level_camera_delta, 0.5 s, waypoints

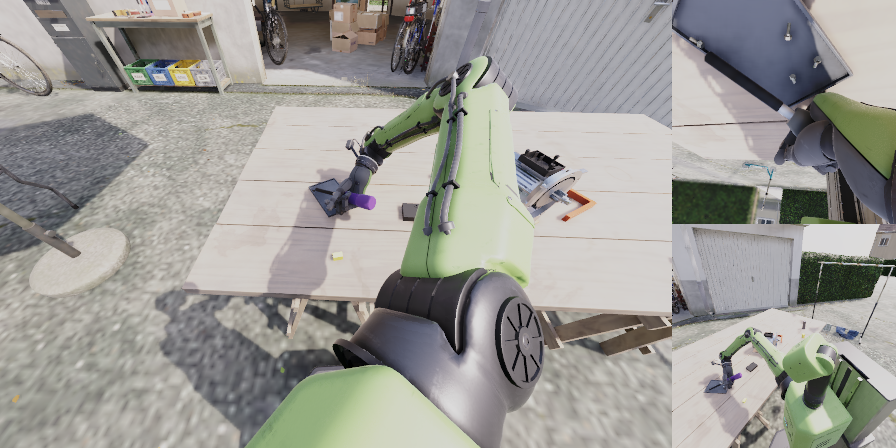R -21 418 421, -73 -10 -67, 11 96 -25, 0, tips 10 57 120, 19 43 118, 5 46 75, -9 35 63. Base. Head -48 50. Camera 488, 0 77 64, 100 0 0

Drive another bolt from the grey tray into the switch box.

R501506496500501500500t512526485i502491495m500499497r500502498 B500500500 E500500
